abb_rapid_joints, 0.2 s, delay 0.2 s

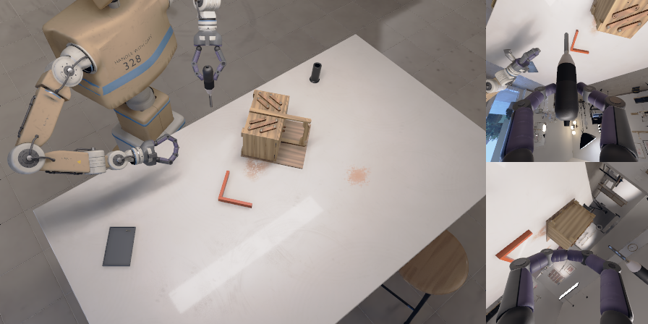R joints 40 73 -84 122 4 8 16, 349 -170 924, 45 83 -32, -36 50 79, 0, tips 0 -7 129, 0 6 130. L joints 124 19 -86 108 -63 12 44, 392 -5 1168, 31 -50 -81, 84 54 -1, 28, tips 0 22 145, 0 -23 146. Torso joints 509. Base. Camera 996 -780 2135, -28 47 -84, 85 52 0
T_ROB_R: MoveAbsJ [39.6,72.7,-84.4,122.2,4.4,7.6,16.0], vmax, fine, tool0;
T_ROB_R: g_MoveTo 0.0;
T_ROB_R: Set_thumb [0.0,-6.6,129.3];
T_ROB_R: Set_index [0.0,5.9,130.1];
T_ROB_L: MoveAbsJ [124.4,18.9,-86.2,107.6,-62.6,12.1,44.3], vmax, fine, tool0;
T_ROB_L: g_MoveTo 27.9;
T_ROB_L: Set_thumb [0.0,22.0,145.1];
T_ROB_L: Set_index [0.0,-22.6,146.1];
Set_torso [508.9];
Set_base [0.0,0.0,0.0];

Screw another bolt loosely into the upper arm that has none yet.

T_ROB_R: MoveAbsJ [34.4,52.9,-88.0,114.4,22.4,12.1,-25.5], vmax, fine, tool0;
T_ROB_R: Set_thumb [0.0,-4.5,128.0];
T_ROB_R: Set_index [0.0,1.9,127.8];
T_ROB_L: MoveAbsJ [123.8,18.6,-84.1,113.8,-62.0,10.0,48.1], vmax, fine, tool0;
T_ROB_L: g_MoveTo 12.9;
T_ROB_L: Set_thumb [0.0,-5.1,133.1];
T_ROB_L: Set_index [0.0,18.3,124.1];
Set_torso [507.0];
Set_base [0.0,-0.1,0.0];
